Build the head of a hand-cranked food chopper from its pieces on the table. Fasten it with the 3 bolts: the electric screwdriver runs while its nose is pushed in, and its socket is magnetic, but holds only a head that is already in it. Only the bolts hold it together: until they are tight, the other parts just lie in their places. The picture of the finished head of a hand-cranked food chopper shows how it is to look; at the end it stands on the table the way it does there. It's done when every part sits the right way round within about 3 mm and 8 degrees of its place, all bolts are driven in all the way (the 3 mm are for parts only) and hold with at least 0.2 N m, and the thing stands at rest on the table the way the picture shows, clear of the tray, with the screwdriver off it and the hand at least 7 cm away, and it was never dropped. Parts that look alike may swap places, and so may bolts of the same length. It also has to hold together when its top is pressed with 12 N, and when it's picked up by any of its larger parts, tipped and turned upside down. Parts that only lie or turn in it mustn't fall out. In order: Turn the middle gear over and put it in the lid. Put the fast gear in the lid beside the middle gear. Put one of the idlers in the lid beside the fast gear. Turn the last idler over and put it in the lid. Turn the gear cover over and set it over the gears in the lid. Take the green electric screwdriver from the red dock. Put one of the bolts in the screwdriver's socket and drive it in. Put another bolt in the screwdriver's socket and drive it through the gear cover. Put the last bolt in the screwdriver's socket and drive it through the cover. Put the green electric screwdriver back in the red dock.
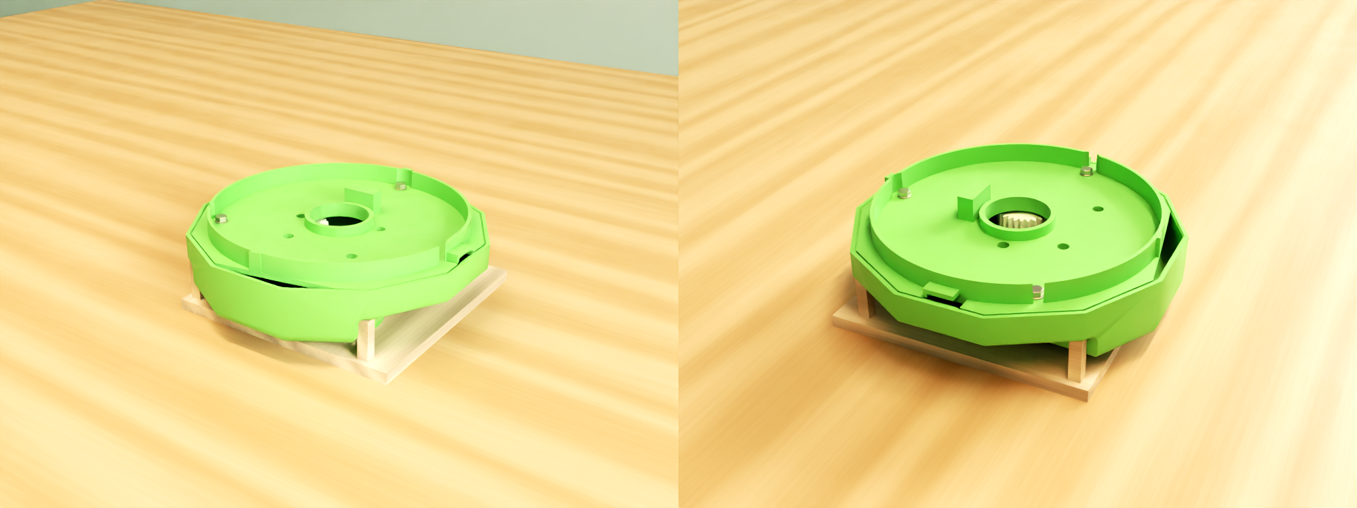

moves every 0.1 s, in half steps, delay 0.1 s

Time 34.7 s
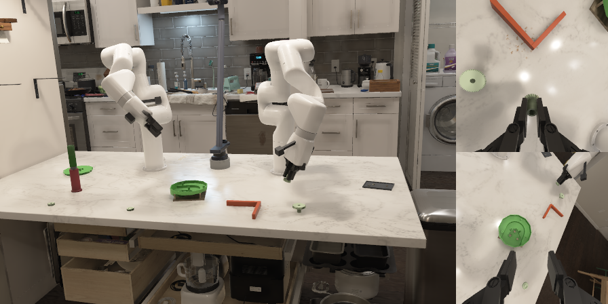C514 R426580685571568481519456412046e383508797 L547619652459591511454469583014e556508735

R502516456526528445500 L400464500509504537500
R501512454529526444500 L400462500509502539500
R501508452529522444500 L402460501509502539500
R503504451528518446500 L402460501507502538500
R504508455527514449503 L404460501507502538500e474508481
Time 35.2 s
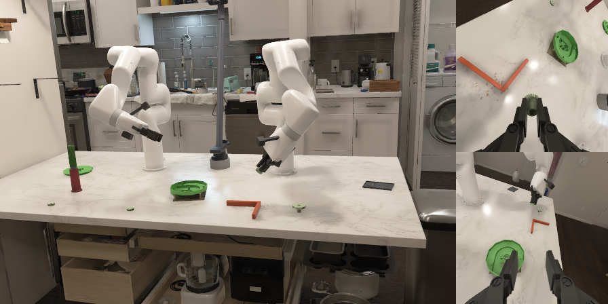C514 R426583673592532475479484404043e408511772 L519608652431570519471449581014e552509731

R505508459527512450500 L405464503507504538500
R512510463526508453500 L407464502507502538500
R522506467520504461495 L411466503506502536500
R529508471514502471500 L411466501506502536500
R532502480510502483500 L410466499506500536500
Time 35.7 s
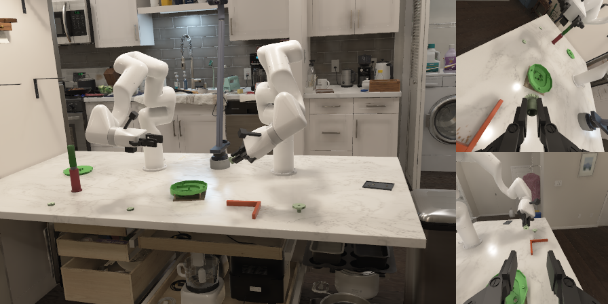C514 R429585664596505473472510404045e413521754 L497599653415547524489440579014e546512726

R528502488505502490500 L406466500507500538500
R521498494 L404464501507500538500
R513502496 L405464503507500538500
L402464506506500536500
L409470508505500532500
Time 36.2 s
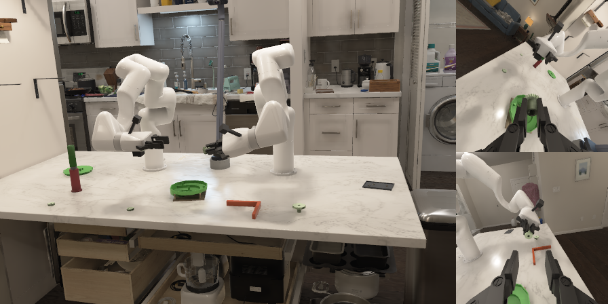C514 R434585661596500472472515405041e414521753 L471589654405514528512435575014e539516720

L421478508505498524500e471514492
L434484509503498518500
L445488510
L460496507501498504500
L471498508501500502500
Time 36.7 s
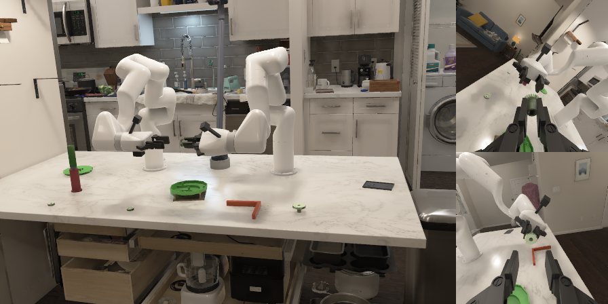C514 R434585661596500472472515405041e414521753 L456585655404501527520436574014e534518719

L485500504
hold
L498500501
hold
hold
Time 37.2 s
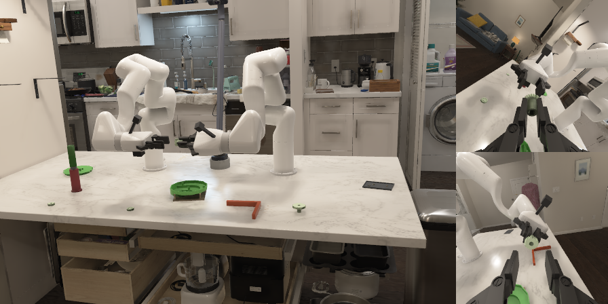C514 R434585661596500472472515405041e414521753 L453585656404500527521436574014e534518719

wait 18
R504500499
R510500497500500500503
R520500496499498498503
R526498495499498498497
R531500493e515504500
R533498491499500498500
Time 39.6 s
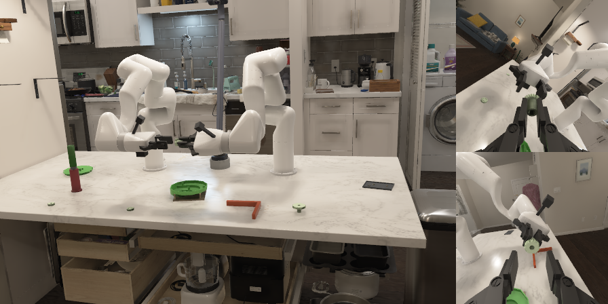C514 R439585660596499473473515405038e416522753 L453585656404500527521436574014e534518719

R531502491
R521502492
R513502496
R506500498500500500500
R502500499
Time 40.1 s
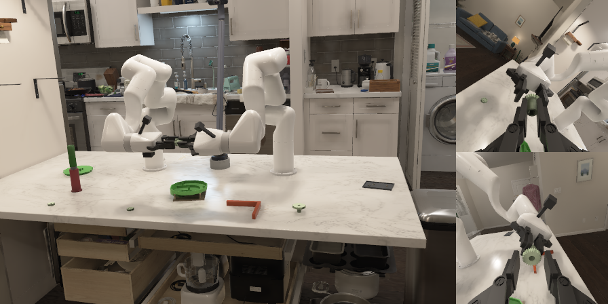C514 R444585659596499473473515405038e418522753 L453585656404500527521436574014e534518719

R502500501500498500482
hold
R500500500500500500500
hold
hold
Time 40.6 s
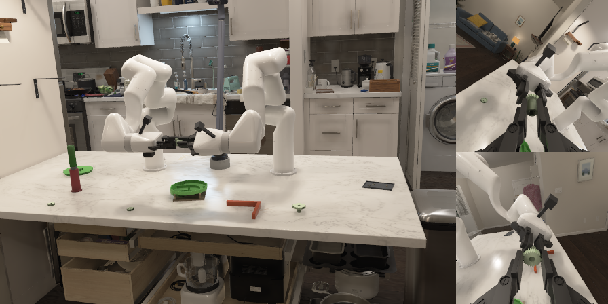C514 R445585659596499474474515405028e418523753 L453585656404500527521436574014e534518719

hold
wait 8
L500500500500500500514
L500500500500500500511
hold
hold
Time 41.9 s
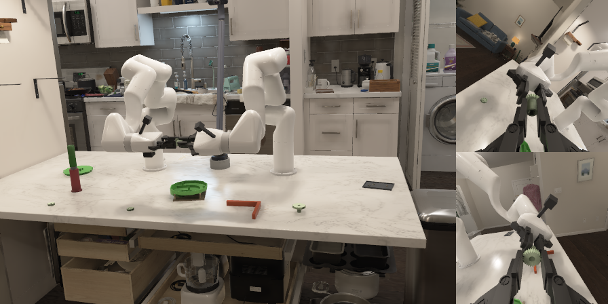C514 R445585659596499473474515405028e418522753 L453585656404500527521436574021e534518719

hold
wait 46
R496500501 L506498498
R492500500 L512498497
R485502504501500502500 L522500491
R480506510504500505500 L531502491
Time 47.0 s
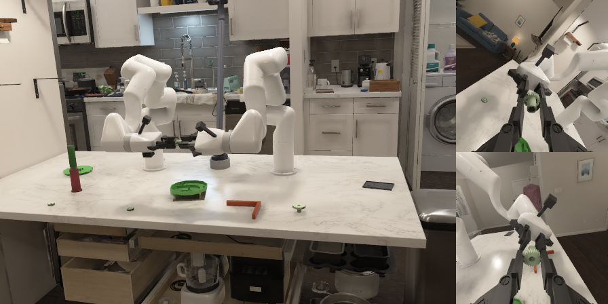C514 R443586659596500474474515405028e417522753 L456585655404500528521436574025e534518719

R480516518512502513500 L544504487499500498500
R486526523519502524500 L556508484498500494504
R496536528527502534500 L567514481497500488500
R500544535535504542500e506466563 L574520481495500483508
R509550539539508549500 L579526479493500475500
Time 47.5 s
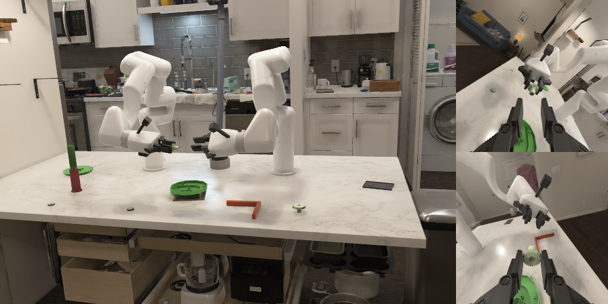C514 R441594667592530474465529411028e417517762 L472588651404510527514436576033e538517718

R513552538540510553500 L583534476491500467504
R513552536538514553500 L581536477489500464500
R513550536536516554500 L575538478489502464503e505494509
R511550536536518554500e495486547 L575538478489502464500
R511550536535520555500 L575540478491500463505
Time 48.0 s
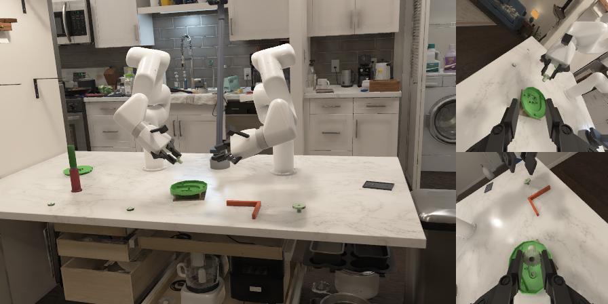C514 R443607676565574482440535429028e414510778 L492598645412541525496442581043e541516719

R514552540533522557500 L583540476489500462500
R513552538529524558500e557510525 L585542477489500462505
R511552538527524557500 L585538477488500460500
R511550538524526555500e612538526 L585538477490500459503
R505546532518524549500 L579536479489502462500
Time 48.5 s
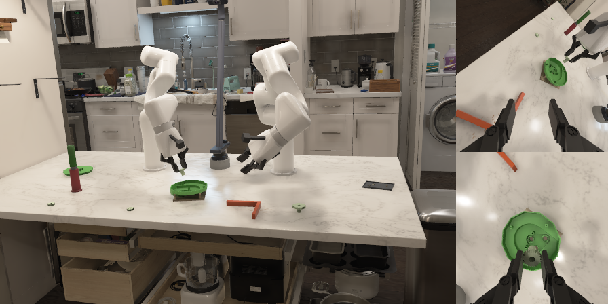C514 R446620686519598494414514452028e430514784 L514608639431570519477454586055e542515721

R508540529516518541500 L580538481489500464500
R501532518510512528500 L574536483489500464500e488502503
R503520512507508517500 L574538483489500464504
R500512506503504510500 L577540480491502461500
L585540477491500461500
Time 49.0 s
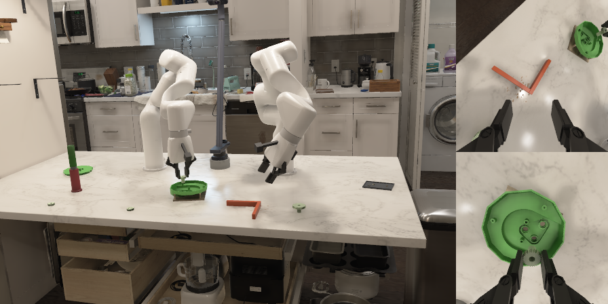C514 R447626690500600499409500460028e444522787 L535618634458590512465471589059e540515721

L585540477488500460500
L588542479488500460500
L582540480489500462500e470516490
L572536483490500465500
L565530485491500469500
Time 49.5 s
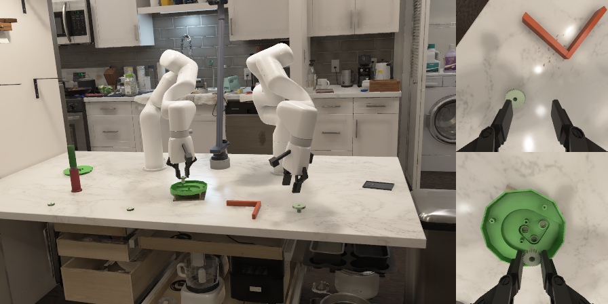C514 R447626690500600499409500459028e444522787 L556627629489599503459492591059e534518718

L552524487493500475500
L535518492495500483500
L524512497497500488500
L514506498
hold
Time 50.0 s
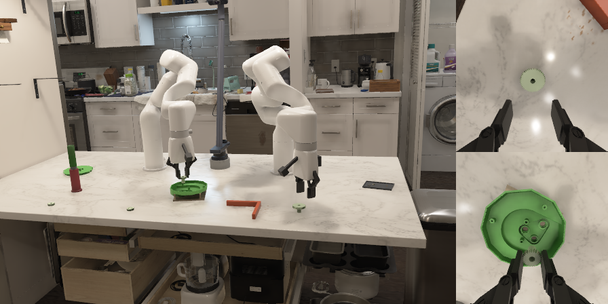C514 R447626690500600499409500459028e444522787 L563630628500600500459500591059e531521716

hold
hold
hold
Re488492493
Re460474483
Re438464474
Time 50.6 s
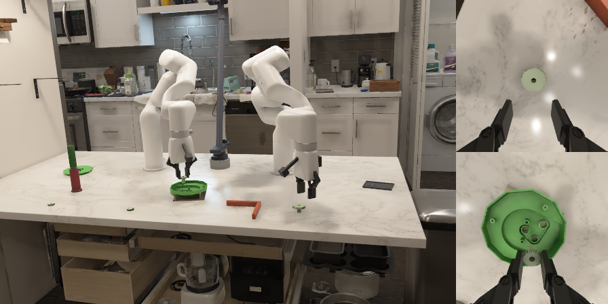C514 R447626690500600500409500460028e441520785 L563631628500600500459500591059e531521716

R500500500e431466472
Re436472473
Re446480478
R500498500
hold
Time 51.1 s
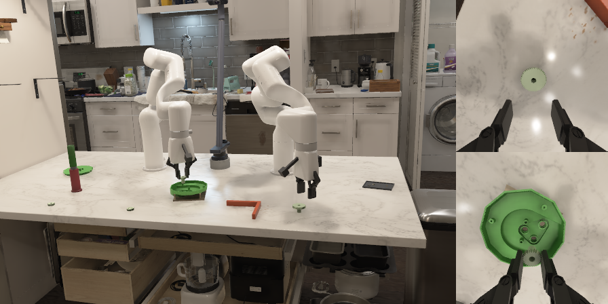C514 R447626690500600499409500460028e427513780 L563631628500600500459500591059e531521716

hold
hold
hold
Re493498496
Re481496491
Re471494487
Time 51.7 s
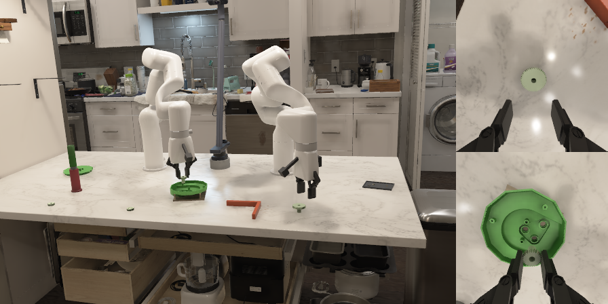C514 R447626690500600499409500459028e425513779 L563631628500600500459500591059e531521716

Re471494487
hold
Re488498493
hold
hold
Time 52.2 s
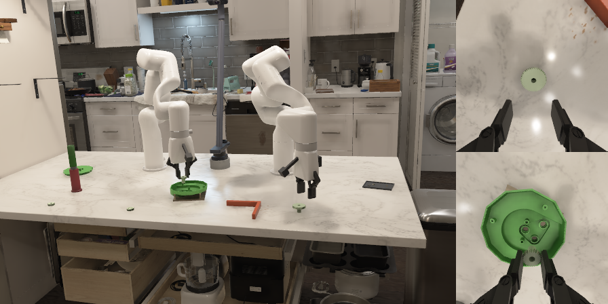C514 R447626690500600499409500460028e420512777 L563631628500600500459500591059e531521716

hold
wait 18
R500502500501500498500
R499504498
R497508497503500495500
R497512497504500493500
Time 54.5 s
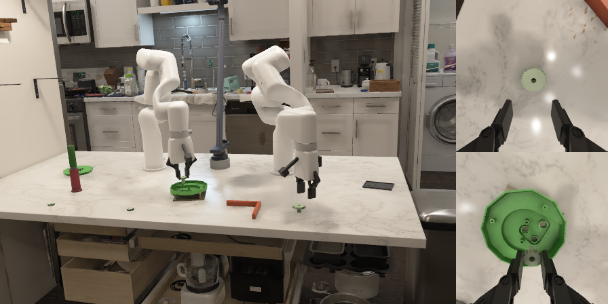C514 R447627690501600500409501459028e421512776 L563631628500600500459500591059e531521716

R493518496504500491500
R493522498503500489500
R494524500505500490500
R496522499504500493500
R499516498503500495500
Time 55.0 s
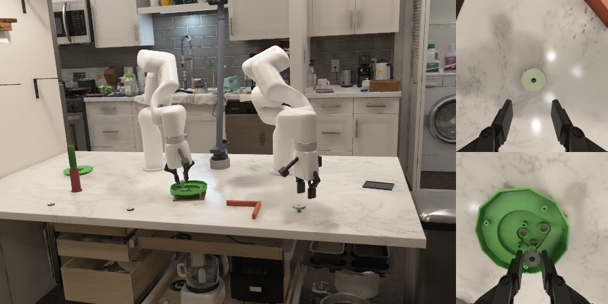C514 R445632689510599505409511459028e422514773 L563631628500600500459500591059e531521716

R498514499
R498506499
hold
R501502502
hold
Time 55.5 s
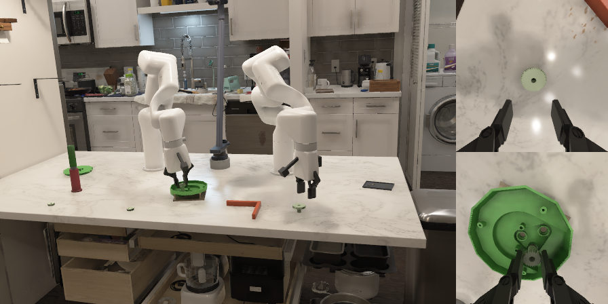C514 R445634689511599505409512460028e423515771 L563631628500600500459500591059e531521716

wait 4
R500502500
hold
R500504500
hold
R499504498
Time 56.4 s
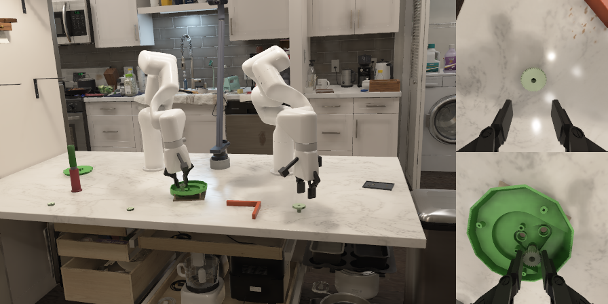C514 R445635689511599505409512460028e424515771 L563631628500600500459500591059e531521716

R498502499
R498504499
hold
R500502500497500505500
R500500500496500507500
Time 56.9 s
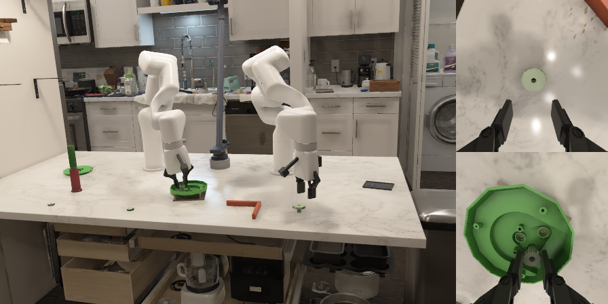C514 R445636689511599505409512460028e424515771 L563631628500600500459500591059e531521716

R502502501495500512500
R502502501495500512500
R502504501495500512500
R502502501496500507500
R502504501497500505500
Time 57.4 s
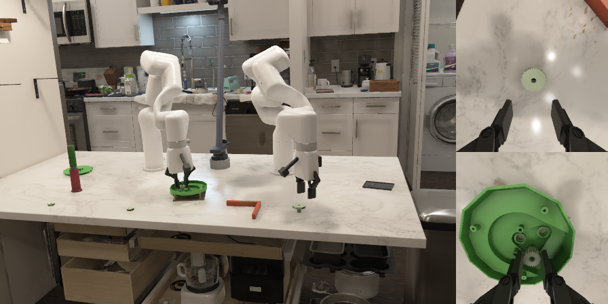C514 R445636689501600501409502460028e426515773 L563631628500600500459500591059e531521716

hold
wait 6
R500502500500500500515
R500500500500500500505
hold
hold
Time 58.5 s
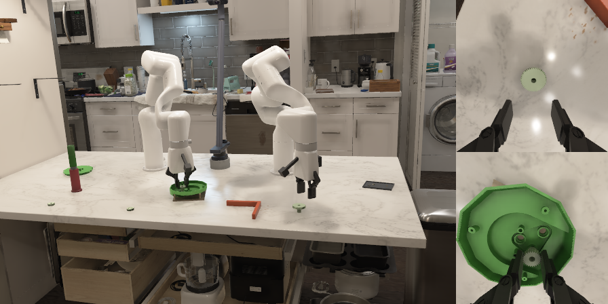C514 R445637689500600500409500460034e426515773 L563631628500600500459500591059e531521716

hold
hold
hold
R500500500
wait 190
R500498500
R500494500
R500486500
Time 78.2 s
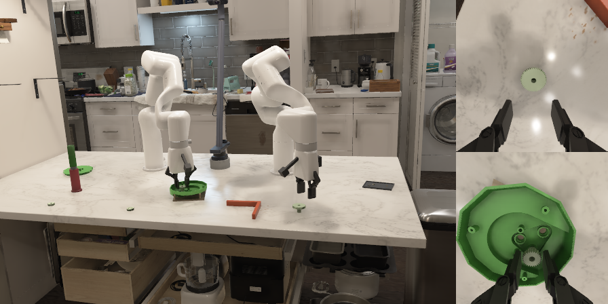C514 R445636689500600500409500460033e426515773 L563631628500600500459500591059e531521716

R498478499
R492470500
R482462503
R473458506
R459456508
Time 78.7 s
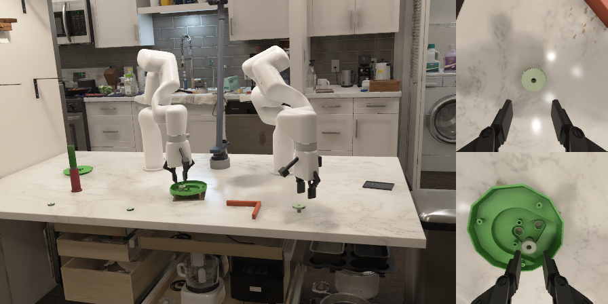C514 R441627690500600499408500460033e419512777 L563631628500600500459500591059e531521716

R444458514
R428458517
R420458517
R415456516
R418458518
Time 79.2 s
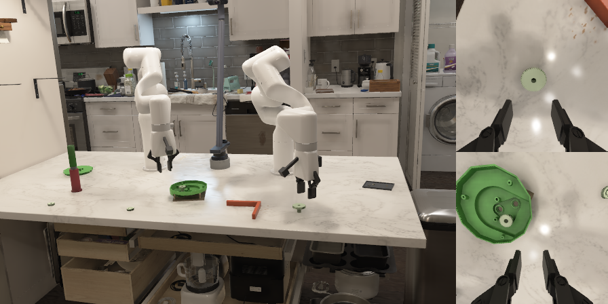C514 R422616694500600499409500459033e400507785 L563631628500600500459500591059e531521716

R418460520
R422462518e426504540
R419458515
R417458516
R417456516
